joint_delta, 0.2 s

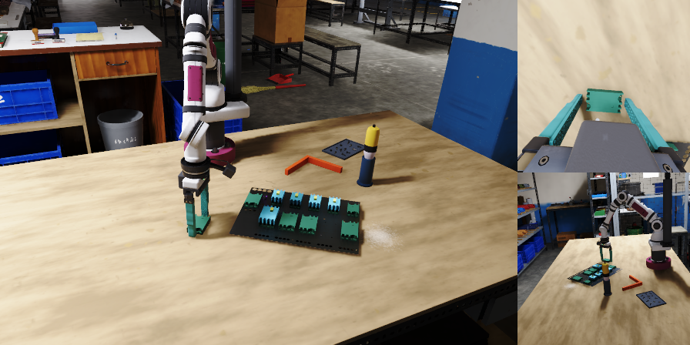R joints 22 44 105 -9 36 96, 371 -150 15, 0 0 -100, -80 60 0, 80. Camera 1222 -380 621, -80 37 -47, 41 91 2

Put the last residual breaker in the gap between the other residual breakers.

R500500500500500500460
